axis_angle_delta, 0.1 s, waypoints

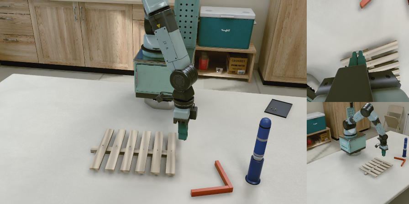R 394 118 77, 0 5 -100, 99 -13 0, 6. Camera 1276 149 682, -87 -14 -47, -16 99 1

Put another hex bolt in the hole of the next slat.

position: 1.1 -2.8 0.1; rotation: -0.85 0.13 0.51 1.4; gripper: 0.0
